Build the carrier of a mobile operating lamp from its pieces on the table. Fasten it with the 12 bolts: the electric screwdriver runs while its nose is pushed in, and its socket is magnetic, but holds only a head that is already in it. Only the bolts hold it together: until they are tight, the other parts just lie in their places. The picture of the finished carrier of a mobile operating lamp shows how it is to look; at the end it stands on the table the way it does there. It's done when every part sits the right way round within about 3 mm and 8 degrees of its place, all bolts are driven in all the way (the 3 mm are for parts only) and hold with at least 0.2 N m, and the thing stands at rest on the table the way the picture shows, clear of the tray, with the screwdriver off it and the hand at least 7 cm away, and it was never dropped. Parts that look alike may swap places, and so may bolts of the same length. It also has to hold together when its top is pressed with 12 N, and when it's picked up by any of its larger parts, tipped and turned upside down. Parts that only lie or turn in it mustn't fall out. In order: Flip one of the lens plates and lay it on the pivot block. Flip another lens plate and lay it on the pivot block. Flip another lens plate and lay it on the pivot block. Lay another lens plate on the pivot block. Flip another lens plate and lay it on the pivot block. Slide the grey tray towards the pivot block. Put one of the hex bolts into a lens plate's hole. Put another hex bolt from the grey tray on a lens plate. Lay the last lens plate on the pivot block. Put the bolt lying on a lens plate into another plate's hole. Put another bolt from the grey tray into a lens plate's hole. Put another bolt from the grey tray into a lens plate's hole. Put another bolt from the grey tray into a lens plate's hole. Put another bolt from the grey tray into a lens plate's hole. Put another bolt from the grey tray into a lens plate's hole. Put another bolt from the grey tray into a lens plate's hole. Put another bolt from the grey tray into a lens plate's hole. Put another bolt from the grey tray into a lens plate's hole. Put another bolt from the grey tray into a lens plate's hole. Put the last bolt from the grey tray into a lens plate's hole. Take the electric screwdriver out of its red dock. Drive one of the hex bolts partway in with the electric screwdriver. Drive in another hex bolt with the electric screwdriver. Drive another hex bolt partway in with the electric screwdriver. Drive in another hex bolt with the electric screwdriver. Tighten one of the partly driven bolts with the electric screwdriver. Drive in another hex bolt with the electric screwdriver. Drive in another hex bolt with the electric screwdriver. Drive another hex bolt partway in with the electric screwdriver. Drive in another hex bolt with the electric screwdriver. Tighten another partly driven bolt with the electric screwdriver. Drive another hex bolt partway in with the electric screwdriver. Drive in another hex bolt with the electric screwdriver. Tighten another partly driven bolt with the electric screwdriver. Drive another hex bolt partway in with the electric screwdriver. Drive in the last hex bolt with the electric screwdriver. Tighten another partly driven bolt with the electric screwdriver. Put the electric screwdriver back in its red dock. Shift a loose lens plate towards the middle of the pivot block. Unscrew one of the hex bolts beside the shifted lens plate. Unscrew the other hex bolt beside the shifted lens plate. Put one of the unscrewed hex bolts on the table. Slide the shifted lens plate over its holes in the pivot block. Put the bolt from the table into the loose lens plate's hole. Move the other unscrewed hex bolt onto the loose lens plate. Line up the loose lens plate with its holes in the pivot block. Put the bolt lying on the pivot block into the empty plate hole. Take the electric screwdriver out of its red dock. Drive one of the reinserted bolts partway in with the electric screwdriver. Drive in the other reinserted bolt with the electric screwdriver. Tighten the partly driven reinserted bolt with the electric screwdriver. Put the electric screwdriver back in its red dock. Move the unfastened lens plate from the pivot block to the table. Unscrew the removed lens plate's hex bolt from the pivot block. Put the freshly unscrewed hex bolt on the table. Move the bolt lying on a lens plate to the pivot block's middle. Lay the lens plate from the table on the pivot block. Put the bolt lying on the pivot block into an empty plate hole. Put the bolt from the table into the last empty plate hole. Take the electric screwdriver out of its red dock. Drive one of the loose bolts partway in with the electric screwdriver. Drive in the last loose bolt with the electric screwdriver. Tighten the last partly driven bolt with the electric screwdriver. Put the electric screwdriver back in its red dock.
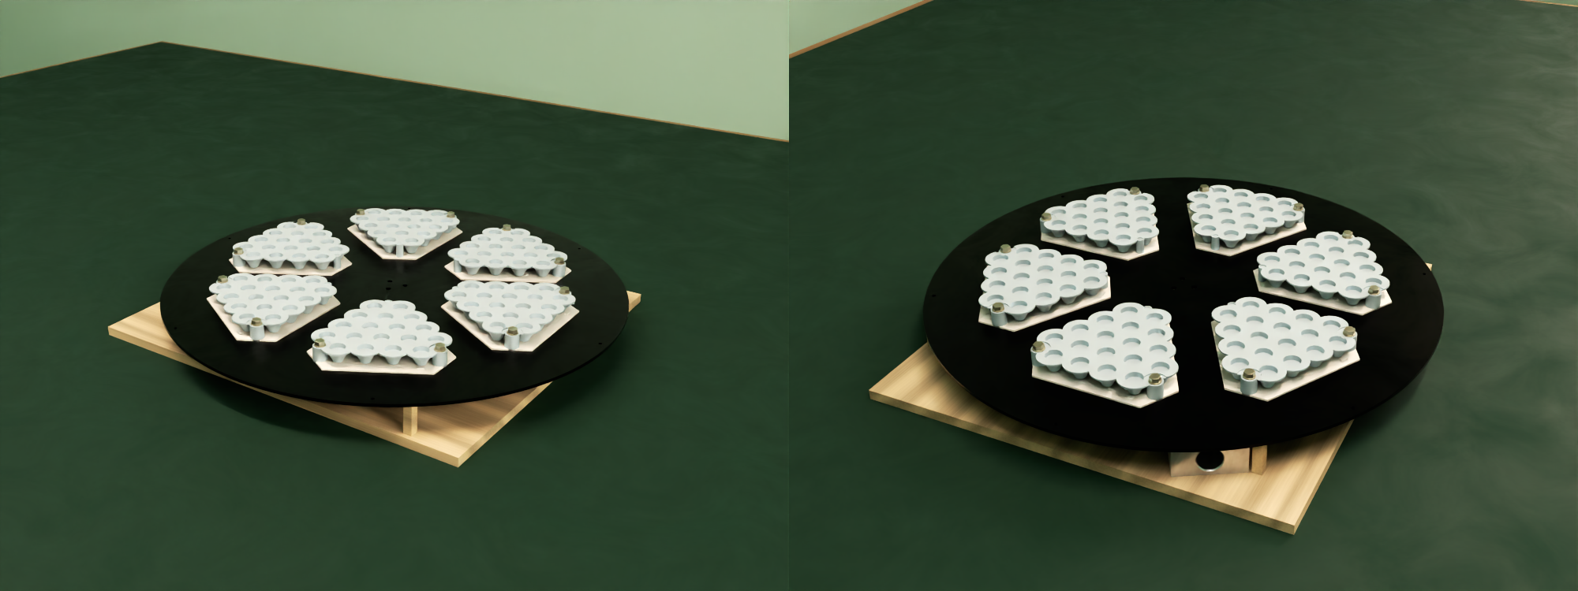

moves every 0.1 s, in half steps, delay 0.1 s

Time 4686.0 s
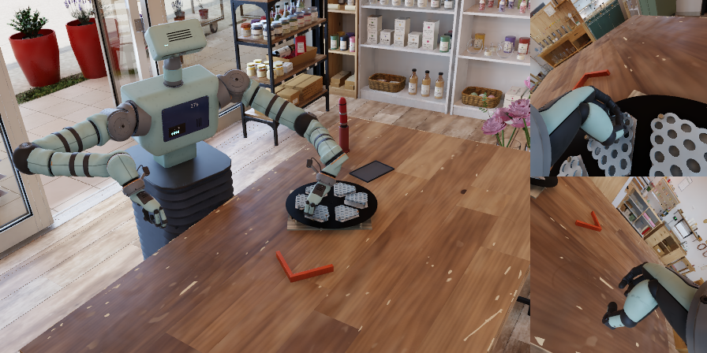C529 R406716577502600500574498433018t514518591i514560592m505536562e315670605 L520746621480597515543495590000t515464589i517457590m505463555e525703708

Lm500499498
hold
hold
hold
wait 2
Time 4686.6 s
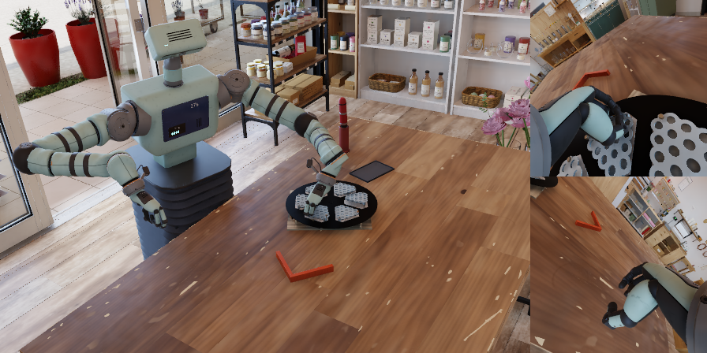C529 R406716577502600500574498433018t514518591i514560592m505536562e315670605 L520746621480597515543495590000t515464589i517458590m505462553e525703708

hold
hold
hold
hold
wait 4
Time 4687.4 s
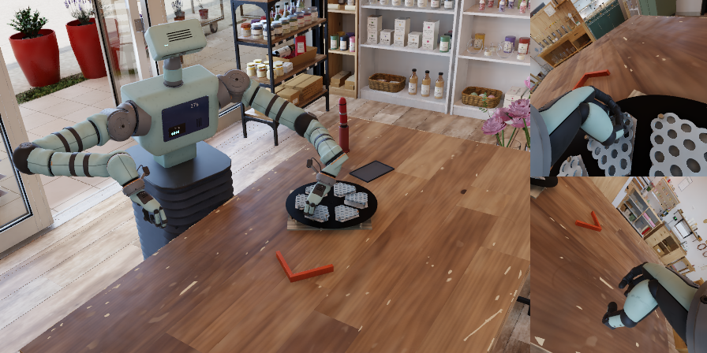C529 R406716577502600500574498433018t514518591i514560592m505536562e315670605 L520746621480597515543495590000t515464589i517458590m505462553e525703708

hold
hold
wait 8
Li500503499
L499496501t501498499i500502499
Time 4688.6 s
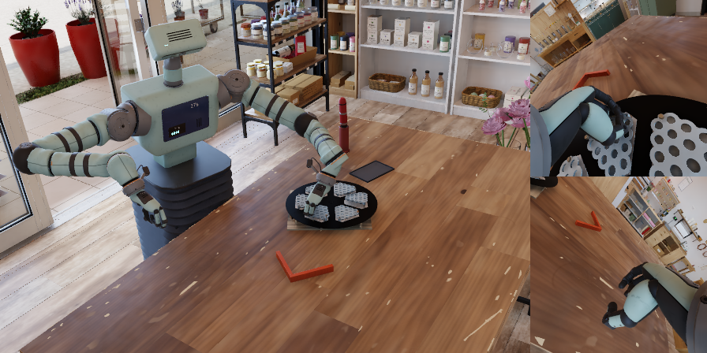C529 R406716577502600500574498433018t514518591i514560592m505536562e315670605 L520746621480597515543495590000t515464589i517458590m505462553e525703708

L500498503t500498499
L500498503i500502499
hold
hold
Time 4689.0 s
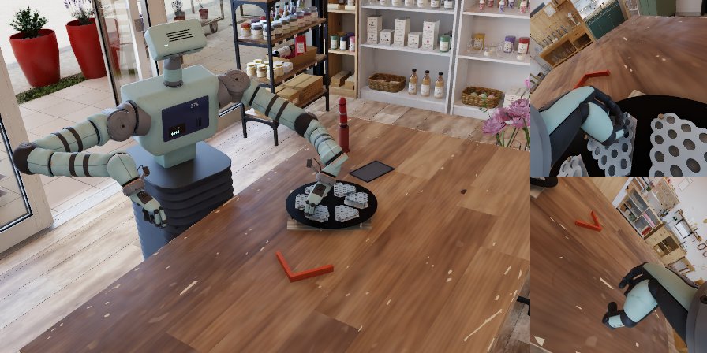C529 R406716577502600500574498433018t514518591i514560592m505536562e315670605 L520746621480597515543495590000t515464589i517458590m505462553e525703708

hold
Li500502500
Li500501500m500501501
Lt501499500
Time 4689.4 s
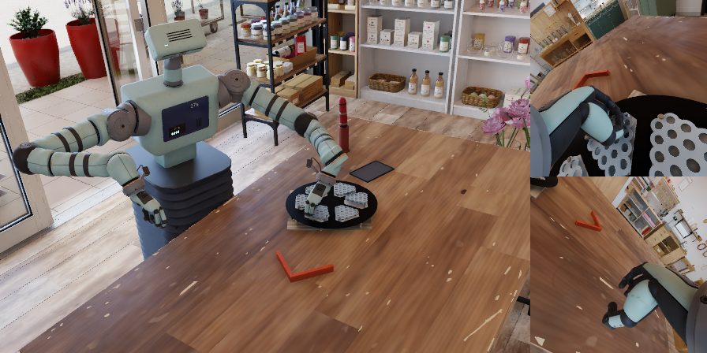C529 R406716576502600500574498433018t514518591i514560592m505536562e315670605 L520746621480597515543495590000t514464589i516458590m505462553e525703708

Lm500501502
hold
hold
Lt500499500m500500501
Lm500500501
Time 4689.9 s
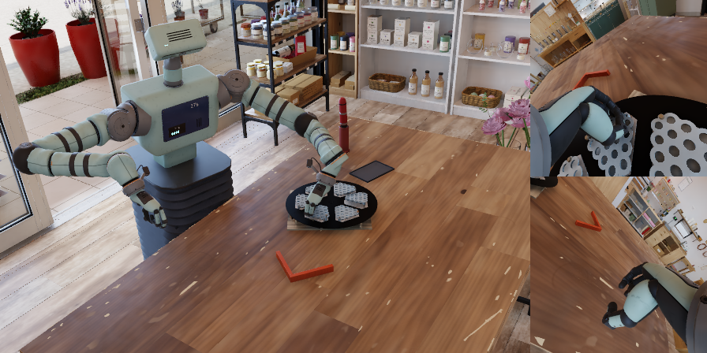C529 R406716577502600500574498433018t514518591i514560592m505536562e315670605 L520746621480597515543495590000t515464590i516458590m505463556e525703708

Lm500500501
Lm500500501
Lm500500501
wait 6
Lm500500501
hold
hold
hold
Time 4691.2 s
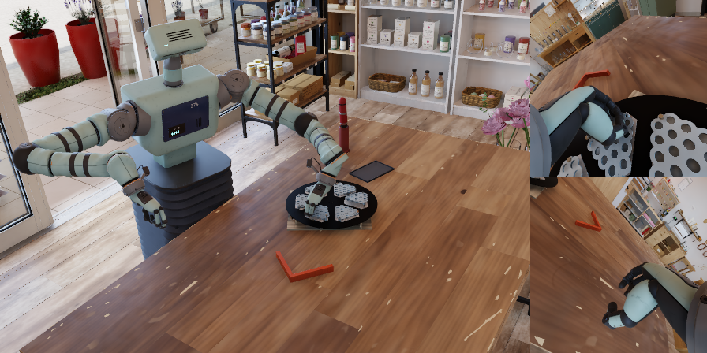C529 R406716577502600500574498433018t514518591i514560592m505536562e315670605 L520746621480597515543495590000t515464590i516458590m505463557e525703708

hold
hold
hold
hold
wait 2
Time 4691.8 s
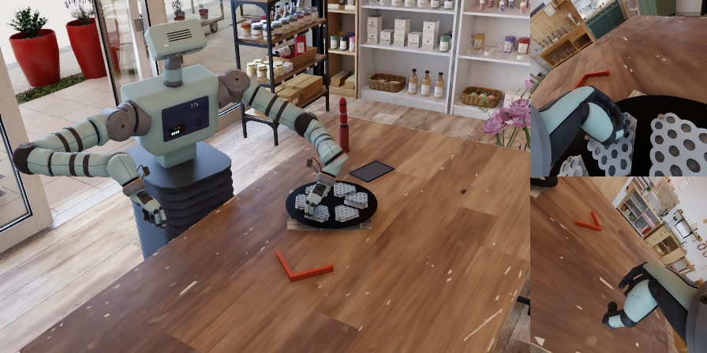C529 R406716577502600500574498433018t514518591i514560592m505536562e315670605 L520746621480597515543495590000t515464590i516458590m505463557e525703708

Li500501500
hold
hold
hold
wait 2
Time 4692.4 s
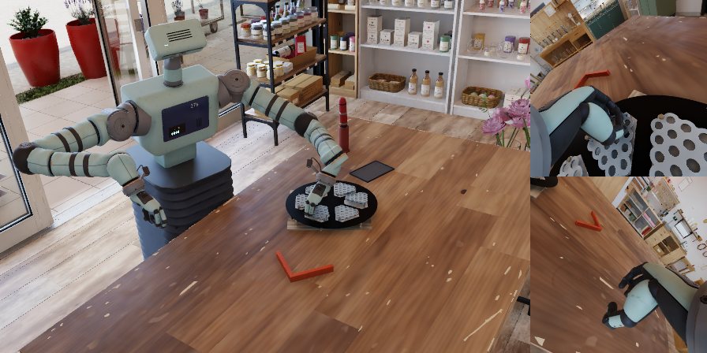C529 R406716577502600500574498433018t514518591i514560592m505536562e315670605 L520746621480597515543495590000t514464590i516458591m505463557e525703708

hold
hold
hold
hold
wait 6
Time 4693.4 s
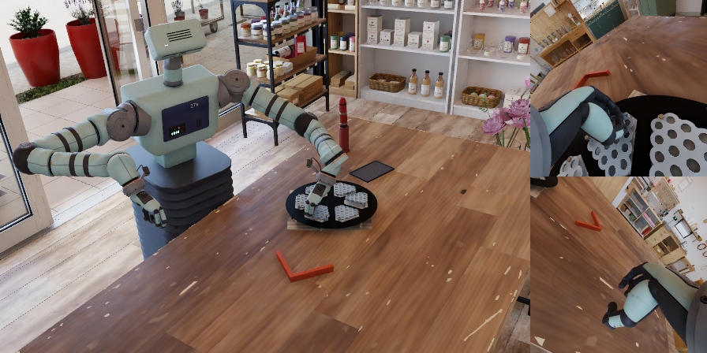C529 R406716577502600500574498433018t514518591i514560592m505536562e315670605 L520746621480597515543495590000t514464590i516458591m505463557e525703708

hold
hold
hold
hold
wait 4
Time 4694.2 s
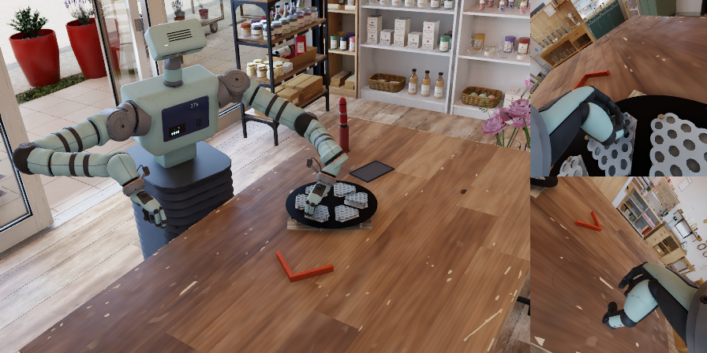C529 R406716577502600500574498433018t514518591i514560592m505536562e315670605 L520746621480597515543495590000t514464590i516458591m505463557e525703708

hold
hold
hold
hold
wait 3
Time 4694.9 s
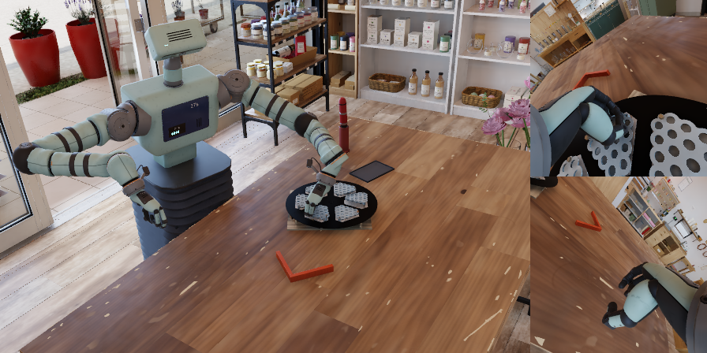C529 R406716577502600500574498433018t514518591i514560592m505536562e315670605 L520746621480597515543495590000t514464590i516458591m505463557e525703708

hold
hold
hold
hold
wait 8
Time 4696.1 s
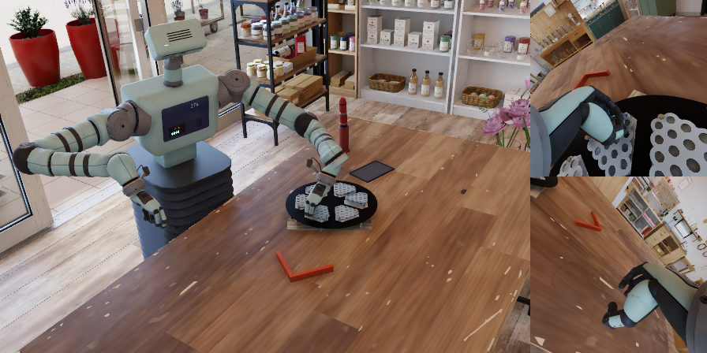C529 R406716577502600500574498433018t514518591i514560592m505536562e315670605 L520746621480597515543495590000t515464590i516458591m505463557e525703708

hold
hold
hold
hold
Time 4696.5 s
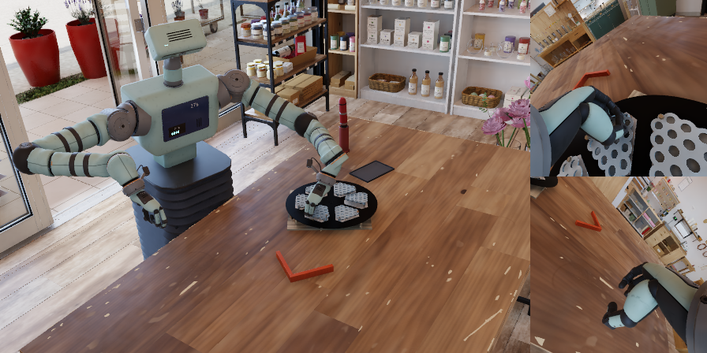C529 R406716577502600500574498433018t514518591i514560592m505536562e315670605 L520746621480597515543495590000t514464590i516458591m505463557e525703708

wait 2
Lt500498499i500502499
L500496503t501492496i501507496
L499494501t503485490i503513490m500500499
L499490501t504480485i504517485m500500498
L500486503i503517485
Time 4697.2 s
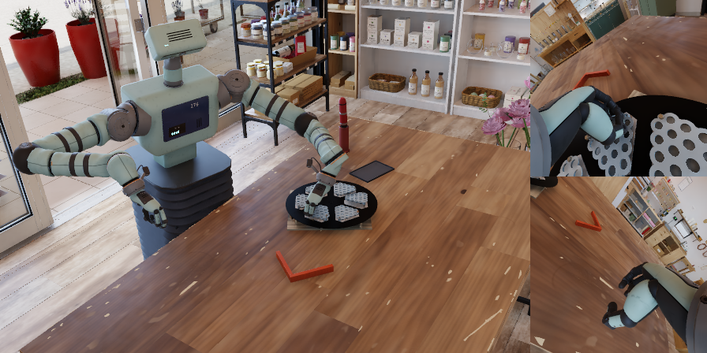C529 R406716576502600500574498433018t514518591i514560592m505536562e315670605 L520745621480597515543495590000t514462589i517459590m505463557e525703708

L500480503t504486489i503513489
L499476501t502499497i500501497m500501503
L501476493t501510501i498490501m500500504
L503480483t501513502i498488501
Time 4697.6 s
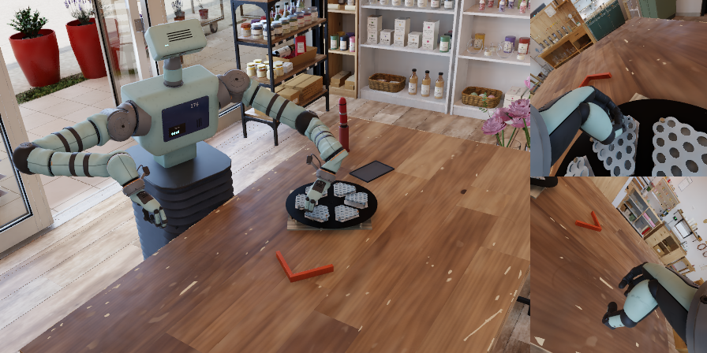C529 R406716577502600500574498433018t514518591i514560592m505536562e315670605 L520741621480597515543495590000t514461589i516459590m505464557e526700707

L502482476m500500502
L502484473m500500502
L500488477t501513503
L500492486m500500502
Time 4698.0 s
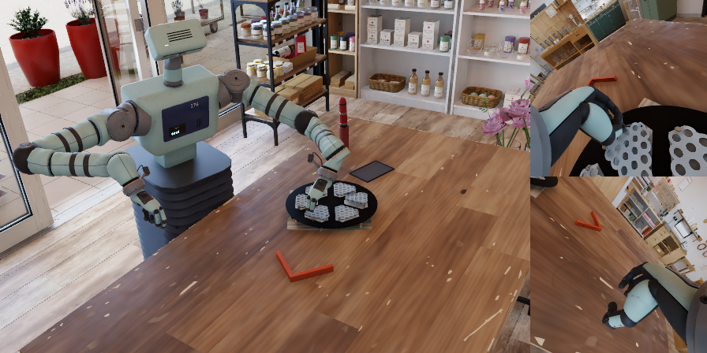C529 R406716576502600500574498433018t514518591i514560592m505536562e315670605 L521738615479597515543495590000t514461587i517458589m506464560e524698701

L500494494m500500502
hold
hold
hold
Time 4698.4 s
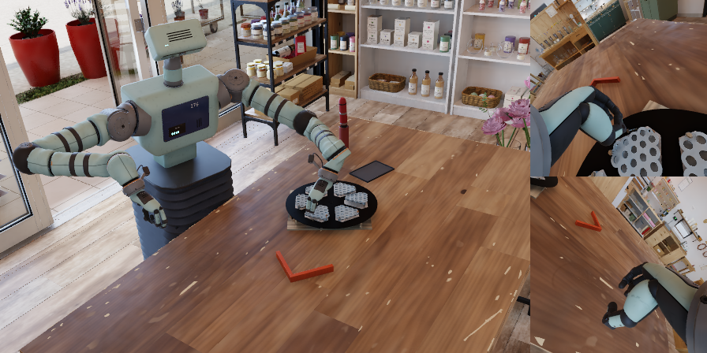C529 R406716576502600500574498433018t514518591i514560592m505536562e315670605 L521738613480597515543495590000t514461587i517458589m506464562e524698700

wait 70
L500496503499500499500
L500496503497500497500
L500494506494498491500
L500492508490496484500
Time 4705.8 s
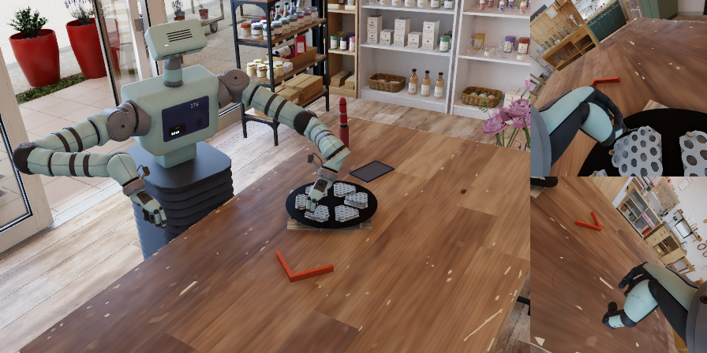C529 R406716576502600500574498433018t514518591i514560592m505536562e315670605 L521737613483598512542496590000t514461587i517458589m506464562e525698702

L500490511489494480500
L500486511487494479500
L500488511487496481500
L499490507490496487500
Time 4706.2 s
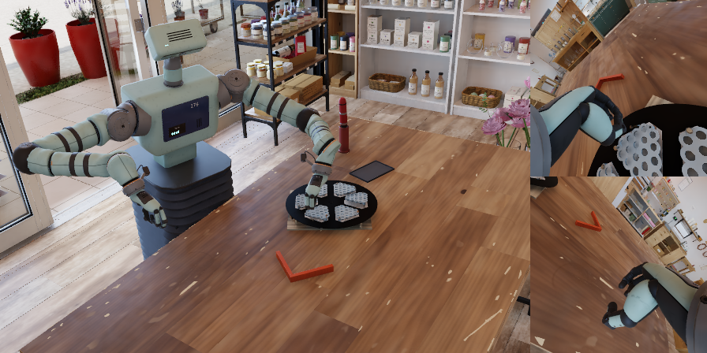C529 R406716577502600500574498433018t514518591i514560592m505536562e315670605 L522735615498600503538498592000t514461587i517458589m506464562e527699709

L499494504496498493500
L500494503497500497500
hold
L500498503500500500500
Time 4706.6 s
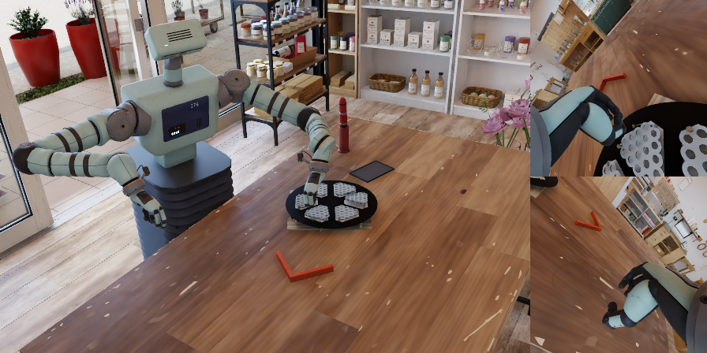C529 R406716576502600500574498433018t514518591i514560592m505536562e315670605 L521735615501600500537499593000t514461587i517458589m506464562e528699711

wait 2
Lt500509503i499491503
Lt501508501i498494506
Lt501503495i498495513
Lt502499486i498499516
Lt503497480i497495516
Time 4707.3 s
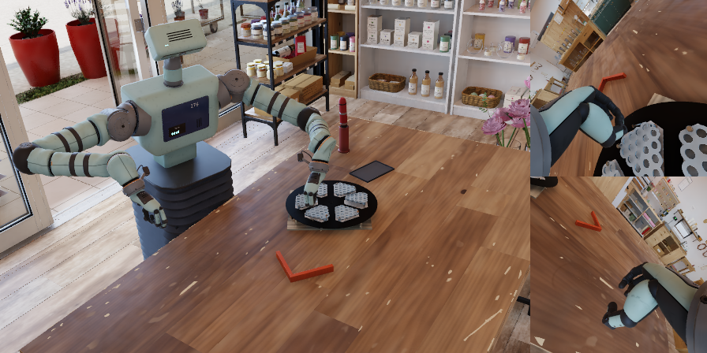C529 R406716576502600500574498433018t514518591i514560592m505536562e315670605 L521735615501600501537499593000t514470590i517468591m506464562e528699711

Lt502493479i497490514
Lt503490477i497486512
Li497488510
Lt503488477
Lt503488479
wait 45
Lt503488482
Lt503489488i496479512
Lt502499504i495466515
Lt499520513i494446513
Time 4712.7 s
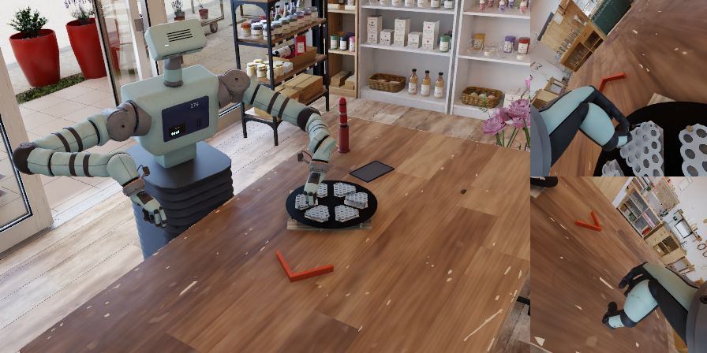C529 R406716576502600500574498433018t514518591i514560592m505536562e315670605 L521735615501600501537499593000t514475592i518474593m506464562e528699711

Lt497531513i495438511
Lt499535510
Lt500523499i500475495
hold
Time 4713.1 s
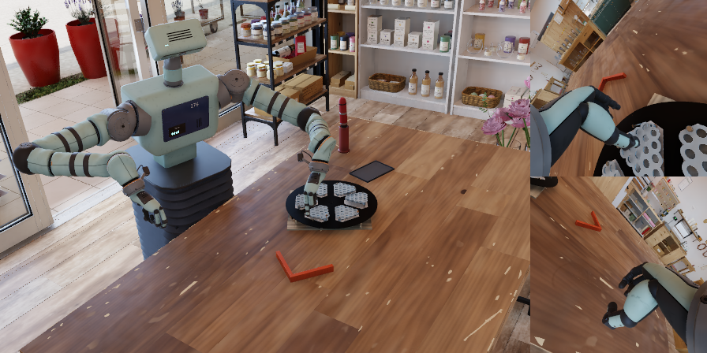C529 R406716576502600500574498433018t514518591i514560592m505536562e315670605 L521735615501600501537499593050t512503605i513417606m506464562e528699711

hold
hold
Li500497499
Lt500491502i499505501
Lt502469497i499521503
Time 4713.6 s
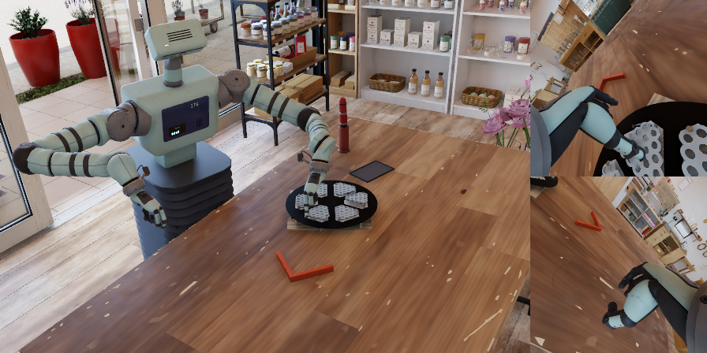C529 R406716576502600500574498433018t514518591i514560592m505536562e315670605 L521735615501600501537499593059t513510603i513414605m506464562e528699711

Lt504455479i501537501
Lt504462465i502535498
Lt503480467i502521497
Lt501495482i501509498
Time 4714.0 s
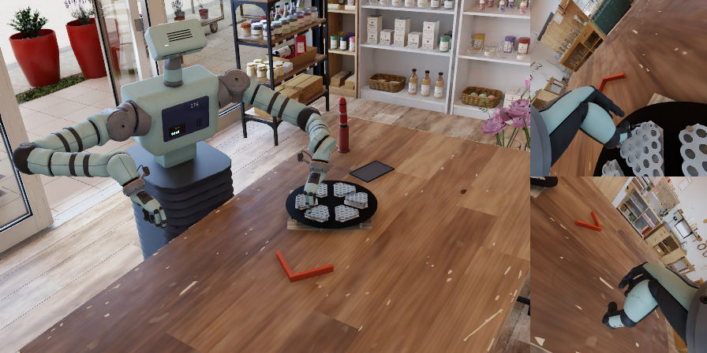C529 R406716576502600500574498433018t514518591i514560592m505536562e315670605 L521735615501600501537499593000t517464581i514455606m506464562e528699711

Lt500500493
Lt500500497
Lt500500497
hold
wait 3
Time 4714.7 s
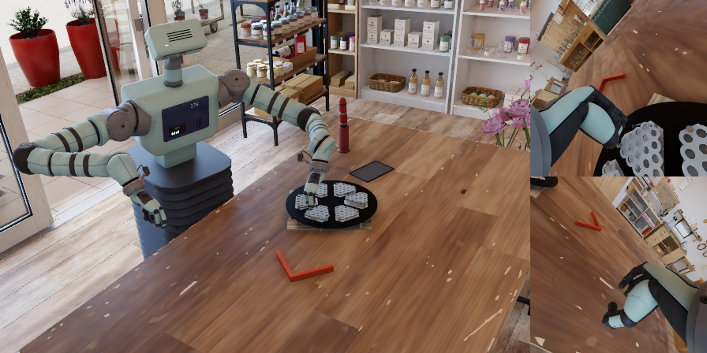C529 R406716576502600500574498433018t514518591i514560592m505536562e315670605 L521735615501600501537499593000t518463568i515459605m506464562e528699711

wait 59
L501500501
L501506501
L499512501
L499514501
L500516503
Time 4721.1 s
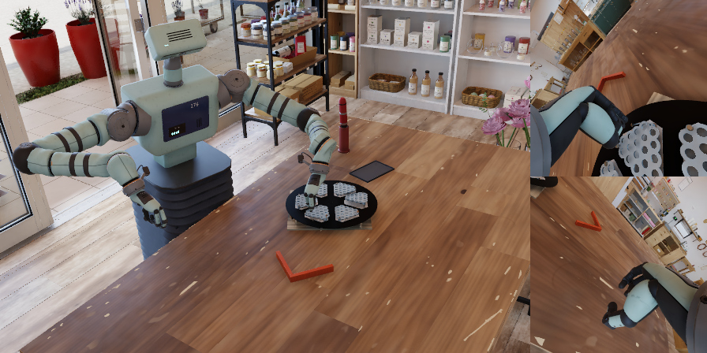C529 R406716576502600500574498433018t514518591i514560592m505536562e315670605 L522737615501600501537499593000t518463568i515459605m506464562e527700710

L500516503
L500512503
L500506503
hold
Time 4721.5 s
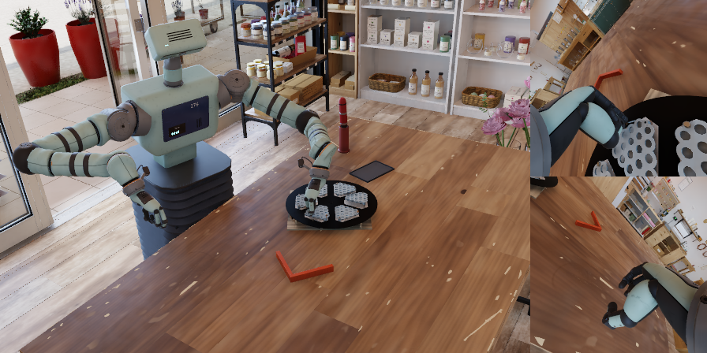C529 R406716576502600500574498433018t514518591i514560592m505536562e315670605 L522741615501600501537499593000t518463568i515459605m506464562e526702711

hold
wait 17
L501498501
hold
L500500503
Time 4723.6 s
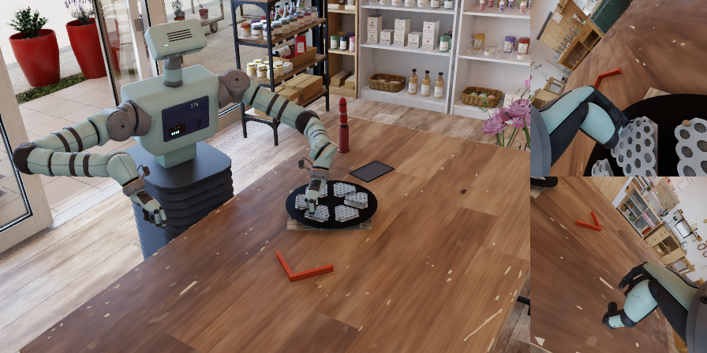C529 R406716576502600500574498433018t514518591i514560592m505536562e315670605 L522741615501600501537499593000t518463568i515459605m506464562e526702710

L500502503
hold
L500500503
L499500501
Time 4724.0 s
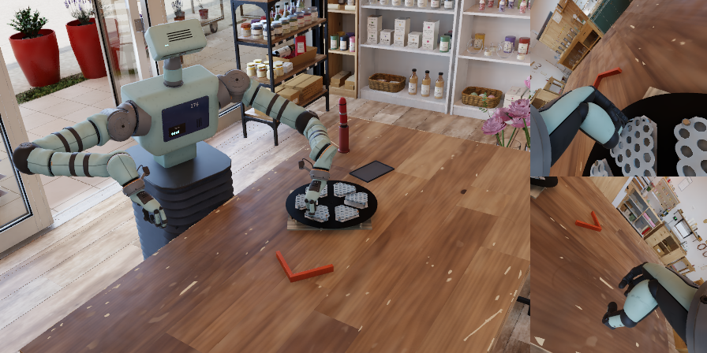C529 R406716576502600500574498433018t514518591i514560592m505536562e315670605 L522742615501600501537499593000t518463568i515459605m506464562e526703711

L499500501
L500500503
hold
hold
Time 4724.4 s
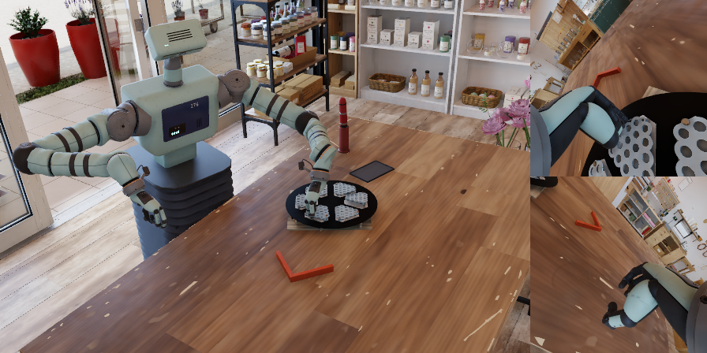C529 R406716576502600500574498433018t514518591i514560592m505536562e315670605 L522742615501600501537499593000t518463568i515459605m506464562e526703710

hold
hold
L500498503
hold
L499500501
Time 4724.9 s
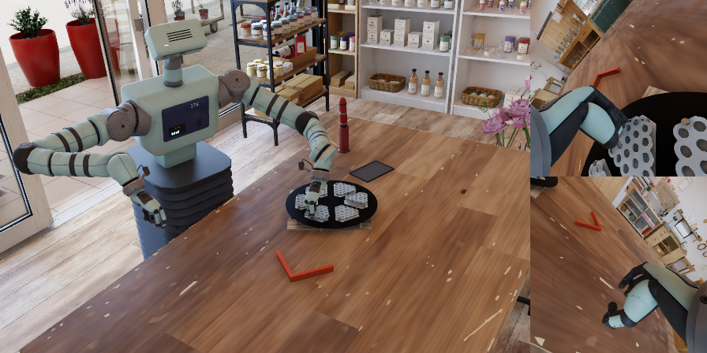C529 R406716576502600500574498433018t514518591i514560592m505536562e315670605 L522743615501600501537499593000t518463567i514459605m506464562e526703711

hold
hold
L501498501
hold
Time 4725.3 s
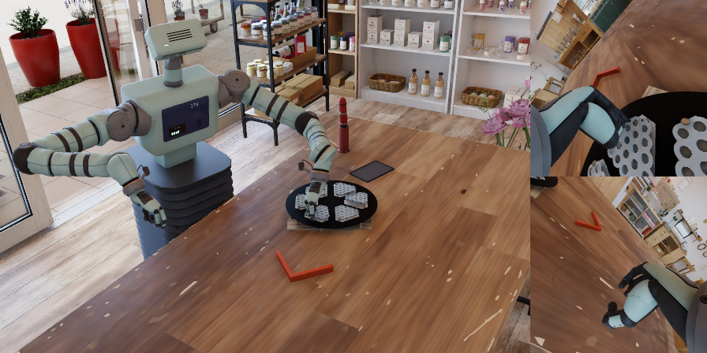C529 R406716576502600500574498433018t514518591i514560592m505536562e315670605 L522743615501600501537499593000t518463567i514459605m506464562e526703710

L501498501
hold
hold
Li500501500
hold
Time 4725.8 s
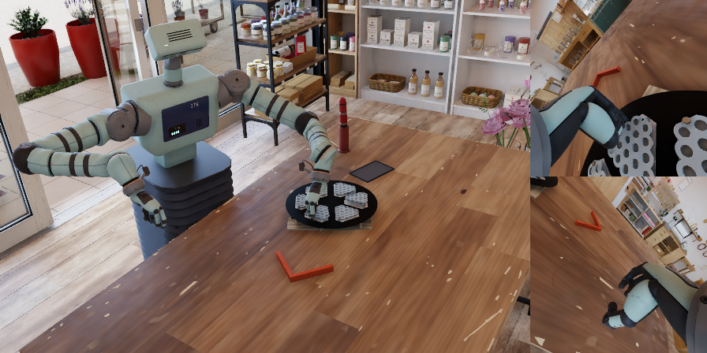C529 R406716576502600500574498433018t514518591i514560592m505536562e315670605 L522743615501600501537499593000t518463567i515459605m506464562e526703710

hold
hold
hold
Li500499500
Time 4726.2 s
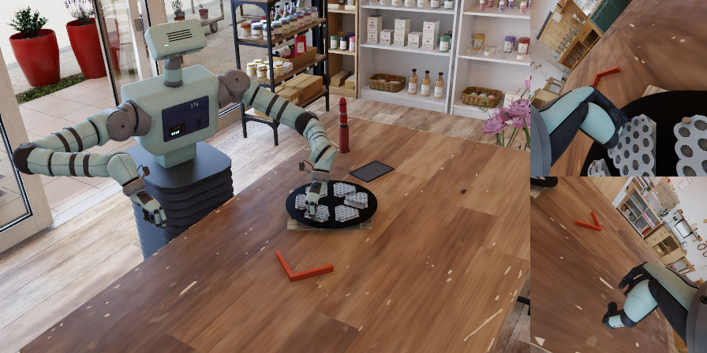C529 R406716576502600500574498433018t514518591i514560592m505536562e315670605 L522743615501600501537499593000t518463567i515460604m506464562e526703710

hold
hold
hold
Li500498501
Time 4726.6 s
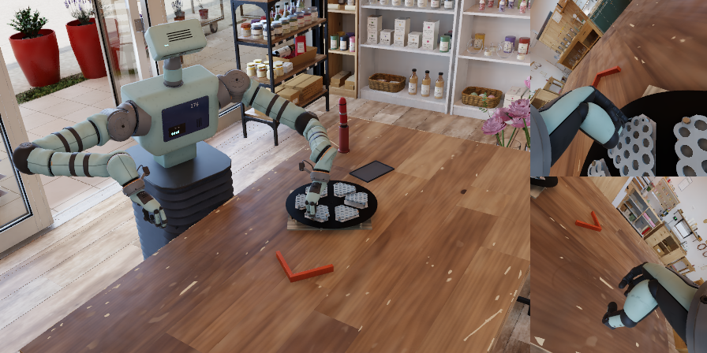C529 R406716576502600500574498433018t514518591i514560592m505536562e315670605 L522743615501600501537499593000t518463567i515460604m506464562e526703710

hold
Li499500500
Li500502499
hold
